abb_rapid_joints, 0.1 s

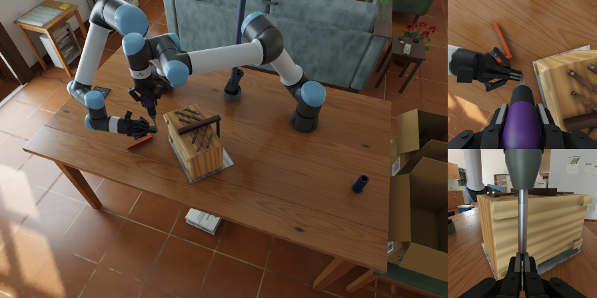R joints -23 26 114 60 38 7, 467 -241 120, -26 96 -10, 97 26 0, 2. L joints 48 36 48 85 90 78, 463 -218 301, 0 0 -100, -50 87 0, 35. Camera 1204 375 1169, -57 -20 -80, -34 94 0
T_ROB_R: MoveAbsJ [-22.9,26.0,114.5,60.0,38.2,7.4], vmax, fine, tool0;
T_ROB_R: g_MoveTo 1.6;
T_ROB_L: MoveAbsJ [47.6,36.3,48.5,84.8,90.4,77.7], vmax, fine, tool0;
T_ROB_L: g_MoveTo 35.5;

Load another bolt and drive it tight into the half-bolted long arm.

T_ROB_R: MoveAbsJ [-22.9,26.0,114.4,59.6,38.1,7.1], vmax, fine, tool0;
T_ROB_R: g_MoveTo 0.0;
T_ROB_L: MoveAbsJ [47.6,36.3,48.6,84.9,90.3,77.7], vmax, fine, tool0;
T_ROB_L: g_MoveTo 25.7;
